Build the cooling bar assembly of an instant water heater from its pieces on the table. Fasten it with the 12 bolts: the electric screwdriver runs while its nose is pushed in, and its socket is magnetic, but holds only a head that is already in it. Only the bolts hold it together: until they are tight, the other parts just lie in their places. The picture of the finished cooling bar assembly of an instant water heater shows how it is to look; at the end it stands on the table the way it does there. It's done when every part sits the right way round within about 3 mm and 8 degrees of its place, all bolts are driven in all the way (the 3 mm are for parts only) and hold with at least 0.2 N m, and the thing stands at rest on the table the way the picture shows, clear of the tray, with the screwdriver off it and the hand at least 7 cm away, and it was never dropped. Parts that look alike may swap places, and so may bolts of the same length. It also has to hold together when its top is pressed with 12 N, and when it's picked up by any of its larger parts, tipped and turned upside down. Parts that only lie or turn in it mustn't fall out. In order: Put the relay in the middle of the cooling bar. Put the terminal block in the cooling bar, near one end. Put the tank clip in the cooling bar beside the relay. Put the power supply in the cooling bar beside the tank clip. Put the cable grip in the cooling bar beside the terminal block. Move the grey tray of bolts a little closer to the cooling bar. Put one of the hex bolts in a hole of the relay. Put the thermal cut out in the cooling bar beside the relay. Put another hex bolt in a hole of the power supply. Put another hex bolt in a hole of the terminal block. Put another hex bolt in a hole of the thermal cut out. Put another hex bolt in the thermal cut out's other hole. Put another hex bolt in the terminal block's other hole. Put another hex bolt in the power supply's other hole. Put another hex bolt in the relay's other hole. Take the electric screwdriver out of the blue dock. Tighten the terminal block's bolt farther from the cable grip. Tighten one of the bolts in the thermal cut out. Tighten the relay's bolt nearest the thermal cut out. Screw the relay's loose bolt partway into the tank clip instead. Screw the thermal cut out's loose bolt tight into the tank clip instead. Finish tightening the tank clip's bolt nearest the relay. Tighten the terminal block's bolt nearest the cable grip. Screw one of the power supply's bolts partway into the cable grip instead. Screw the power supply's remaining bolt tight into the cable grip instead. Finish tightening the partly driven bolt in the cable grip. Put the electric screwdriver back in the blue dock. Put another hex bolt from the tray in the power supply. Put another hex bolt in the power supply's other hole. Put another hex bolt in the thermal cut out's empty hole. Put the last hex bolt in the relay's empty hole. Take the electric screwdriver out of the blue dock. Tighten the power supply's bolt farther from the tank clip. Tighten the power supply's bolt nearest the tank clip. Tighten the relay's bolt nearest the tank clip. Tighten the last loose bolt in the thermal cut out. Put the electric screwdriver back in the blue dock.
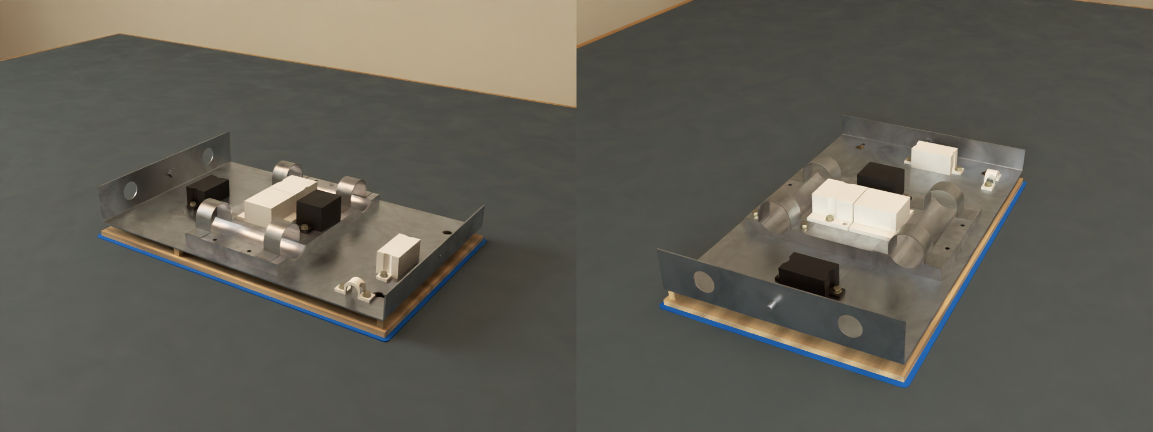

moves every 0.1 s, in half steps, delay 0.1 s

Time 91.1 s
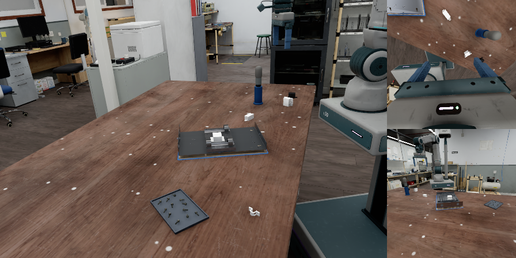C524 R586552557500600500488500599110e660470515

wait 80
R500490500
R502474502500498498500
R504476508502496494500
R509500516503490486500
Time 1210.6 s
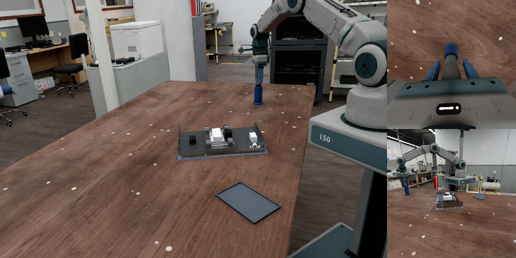C524 R573597599500600500499500600056e593507520

R502444500
R500444500
R498446498
R498444500
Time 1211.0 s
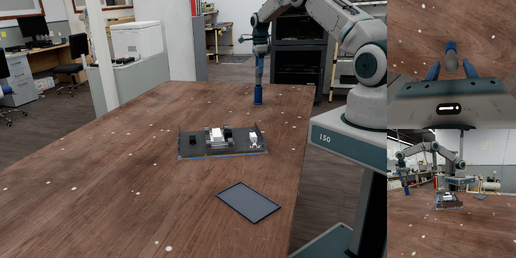C524 R573585599500600500499500600056e594502518

R500444500
R500446498
R500454498
R500468498
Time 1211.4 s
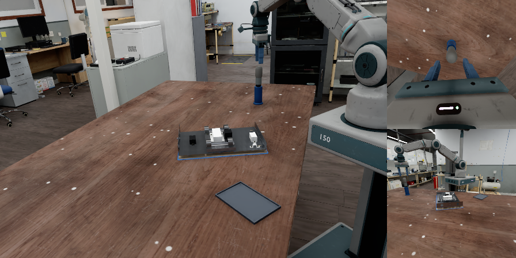C524 R573574599500600500499500600056e595499516

R500482500
hold
hold
R500500500
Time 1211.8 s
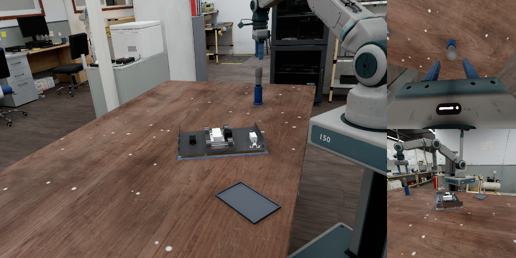C524 R573570599500600500499500600056e595497515

hold
hold
hold
hold
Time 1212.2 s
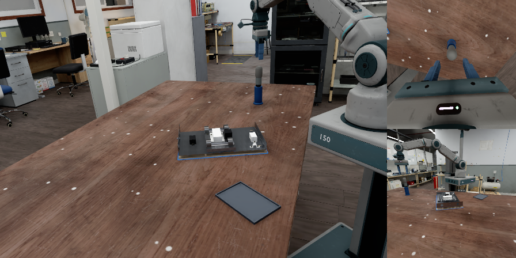C524 R573570599500600500499500600056e595498515

hold
hold
hold
hold
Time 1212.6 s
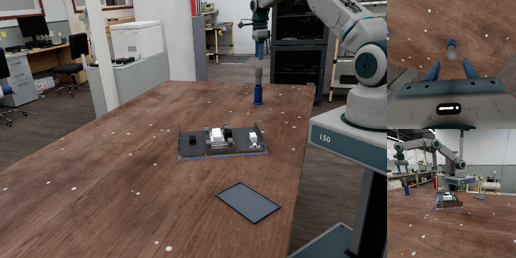C524 R573570599500600500499500600056e595498515

done
